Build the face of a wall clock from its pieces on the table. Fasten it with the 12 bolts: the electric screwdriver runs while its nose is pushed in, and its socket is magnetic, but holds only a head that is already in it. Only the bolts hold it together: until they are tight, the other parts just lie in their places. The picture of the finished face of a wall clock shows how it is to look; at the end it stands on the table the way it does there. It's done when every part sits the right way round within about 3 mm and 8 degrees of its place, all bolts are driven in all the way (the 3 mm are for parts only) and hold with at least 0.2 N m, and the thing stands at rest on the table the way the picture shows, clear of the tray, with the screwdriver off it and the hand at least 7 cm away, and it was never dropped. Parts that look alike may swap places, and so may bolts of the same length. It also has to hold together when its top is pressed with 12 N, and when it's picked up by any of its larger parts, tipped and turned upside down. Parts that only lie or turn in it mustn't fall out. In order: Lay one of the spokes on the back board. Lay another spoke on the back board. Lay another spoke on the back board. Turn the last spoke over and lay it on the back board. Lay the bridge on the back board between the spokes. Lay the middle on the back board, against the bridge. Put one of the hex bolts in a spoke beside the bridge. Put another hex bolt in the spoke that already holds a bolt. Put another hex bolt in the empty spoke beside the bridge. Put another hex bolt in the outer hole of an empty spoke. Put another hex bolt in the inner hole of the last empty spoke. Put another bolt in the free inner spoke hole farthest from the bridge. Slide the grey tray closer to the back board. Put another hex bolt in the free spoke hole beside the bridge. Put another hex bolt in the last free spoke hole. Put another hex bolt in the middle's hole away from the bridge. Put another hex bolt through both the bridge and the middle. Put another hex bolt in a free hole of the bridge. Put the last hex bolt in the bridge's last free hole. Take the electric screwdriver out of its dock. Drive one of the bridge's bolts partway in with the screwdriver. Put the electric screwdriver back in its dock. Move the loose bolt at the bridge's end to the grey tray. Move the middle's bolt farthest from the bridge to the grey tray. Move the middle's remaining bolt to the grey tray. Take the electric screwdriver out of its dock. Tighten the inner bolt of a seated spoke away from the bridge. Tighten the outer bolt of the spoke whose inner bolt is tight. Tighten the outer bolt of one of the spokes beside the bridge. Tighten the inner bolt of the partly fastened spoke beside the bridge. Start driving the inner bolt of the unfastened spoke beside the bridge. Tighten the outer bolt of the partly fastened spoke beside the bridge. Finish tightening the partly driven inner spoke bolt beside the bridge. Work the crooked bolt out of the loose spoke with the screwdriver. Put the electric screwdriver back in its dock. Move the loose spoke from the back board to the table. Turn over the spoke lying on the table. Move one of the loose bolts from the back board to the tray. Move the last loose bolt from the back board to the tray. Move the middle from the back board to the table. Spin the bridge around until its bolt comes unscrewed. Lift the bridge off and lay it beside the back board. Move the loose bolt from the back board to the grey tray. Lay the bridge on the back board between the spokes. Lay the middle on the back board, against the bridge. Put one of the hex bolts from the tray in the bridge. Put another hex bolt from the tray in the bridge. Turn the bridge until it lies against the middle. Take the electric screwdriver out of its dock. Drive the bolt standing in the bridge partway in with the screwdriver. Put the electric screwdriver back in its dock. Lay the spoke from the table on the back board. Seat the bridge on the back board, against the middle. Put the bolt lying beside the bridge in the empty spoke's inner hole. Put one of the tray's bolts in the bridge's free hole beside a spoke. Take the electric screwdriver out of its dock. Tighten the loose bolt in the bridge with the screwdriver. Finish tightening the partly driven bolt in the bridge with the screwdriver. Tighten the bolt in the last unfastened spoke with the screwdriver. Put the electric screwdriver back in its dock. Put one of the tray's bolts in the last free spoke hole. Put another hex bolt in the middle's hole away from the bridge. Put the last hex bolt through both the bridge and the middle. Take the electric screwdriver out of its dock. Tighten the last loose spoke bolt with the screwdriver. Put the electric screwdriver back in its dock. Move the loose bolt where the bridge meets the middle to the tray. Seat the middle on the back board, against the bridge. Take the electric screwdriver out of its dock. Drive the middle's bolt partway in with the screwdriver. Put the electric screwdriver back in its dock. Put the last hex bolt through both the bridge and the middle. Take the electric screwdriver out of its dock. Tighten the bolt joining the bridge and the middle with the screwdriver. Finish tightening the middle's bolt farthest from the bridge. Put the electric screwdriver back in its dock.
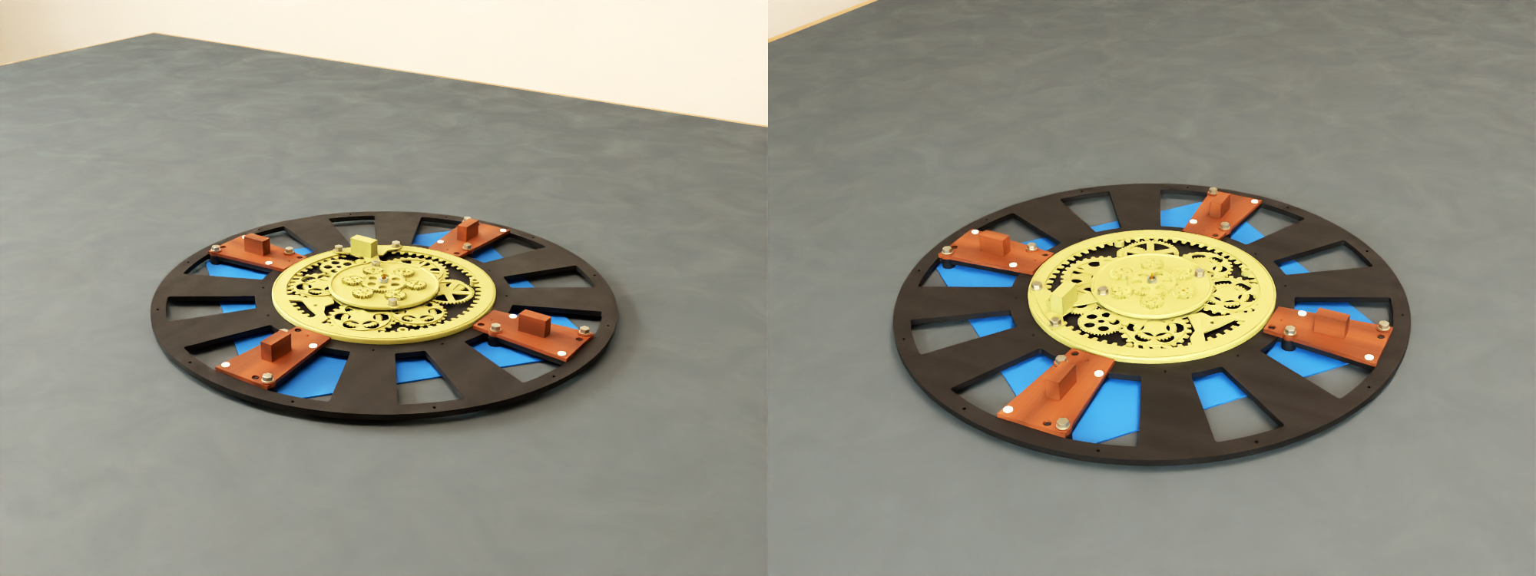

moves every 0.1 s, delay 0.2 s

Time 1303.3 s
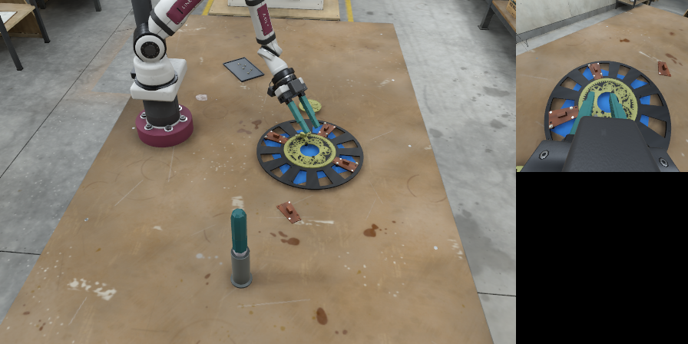C543 R541681488547565440419504442028

R500504509518505509494
R500503508515504508500
R501503508514505507494
R500503507514505508500
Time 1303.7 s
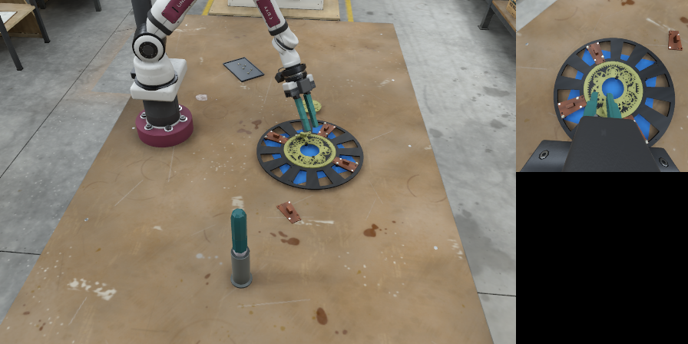C543 R541683492531585458414507450016

R500503507515505509490
R500503510517506511500
R500504512518507512500
R499508512518507512500
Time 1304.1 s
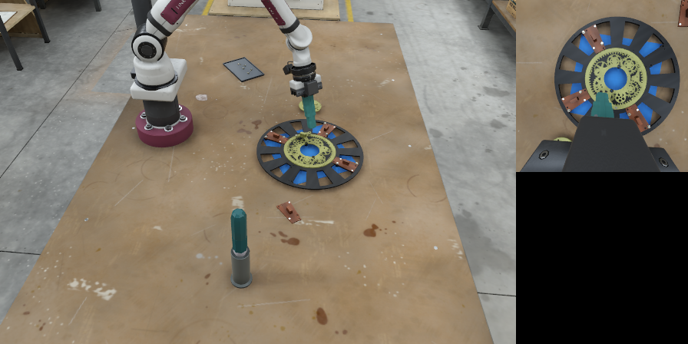C543 R542684495518595475409506458000

R499510511516506511500
R499510507510503507500
R499508503
R499505501501501500500
